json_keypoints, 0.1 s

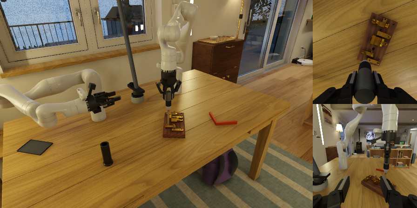R 333 -304 260, 0 100 0, 100 0 0, 60. L 457 -56 237, 1 -2 -100, 36 93 -1, 31. Camera 1186 -616 687, -73 49 -48, 57 82 -3
{"right": {"points": [333.1, -423.8, 260.0, 292.4, -304.0, 260.0, 372.7, -303.6, 260.4]}, "left": {"points": [455.7, -54.0, 357.3, 465.9, -32.2, 237.1, 447.5, -79.7, 237.7]}}

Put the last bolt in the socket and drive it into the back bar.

{"right": {"points": [333.1, -423.9, 260.0, 292.4, -304.0, 260.1, 372.7, -303.7, 260.4]}, "left": {"points": [455.7, -54.2, 355.8, 460.5, -47.1, 235.7, 453.3, -65.8, 236.0]}}
